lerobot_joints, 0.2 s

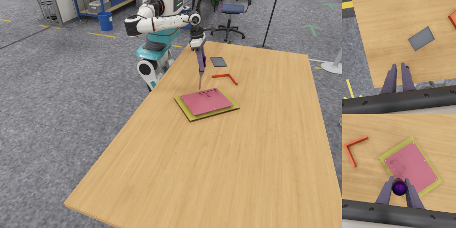R joints 86 86 -78 110 86 -83 24, 439 -442 199, 26 0 -97, 0 -100 0, 32. L joints 96 46 -71 111 103 -110 68, 400 199 288, 0 0 -100, 0 -100 0, 13. Torso joints 346. Base. Camera 647 -1538 783, -26 72 -64, 94 34 0
{"right_j1.pos": 85.8, "right_j2.pos": 85.8, "right_j3.pos": -78.5, "right_j4.pos": 110.2, "right_j5.pos": 86.2, "right_j6.pos": -83.4, "right_j7.pos": 24.5, "right_grip.pos": 25, "left_j1.pos": 95.8, "left_j2.pos": 46.2, "left_j3.pos": -70.9, "left_j4.pos": 111.2, "left_j5.pos": 102.7, "left_j6.pos": -110.0, "left_j7.pos": 67.9, "left_grip.pos": 11, "t1.pos": 346.4, "forward.pos": 0.0, "left.pos": 0.0, "turn_left.pos": 0.0}

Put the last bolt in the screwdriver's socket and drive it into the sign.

{"right_j1.pos": 84.9, "right_j2.pos": 86.0, "right_j3.pos": -78.9, "right_j4.pos": 110.4, "right_j5.pos": 85.7, "right_j6.pos": -82.2, "right_j7.pos": 24.5, "right_grip.pos": 0, "left_j1.pos": 95.8, "left_j2.pos": 46.3, "left_j3.pos": -70.9, "left_j4.pos": 111.3, "left_j5.pos": 102.7, "left_j6.pos": -110.0, "left_j7.pos": 67.9, "left_grip.pos": 11, "t1.pos": 346.5, "forward.pos": -0.1, "left.pos": 0.0, "turn_left.pos": 0.0}
